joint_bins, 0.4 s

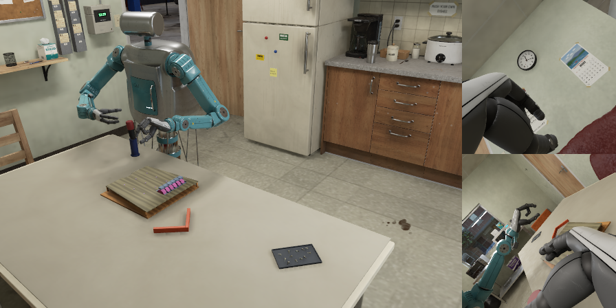R joints 37 41 -60 106 135 -44 3, 315 4 231, -71 71 -1, 71 70 -8, 96, tips 16 -12 123, 21 106 124, 4 106 125. L joints -15 30 20 121 32 -6 3, 488 400 261, 88 0 -47, -47 0 -88, 14, tips 15 -26 124, 15 -68 125, 7 -44 74. Torso joints 321. Base. Camera 1420 1677 899, -69 -58 -43, -63 77 -3

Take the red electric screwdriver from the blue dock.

110 111 131 91 129 110 94 255 128 128 128 128 128 128 128 128 128 128 128 128 128 128 128 128 38 128 128 128 128 128 128 128 128 128 128 128 128 128
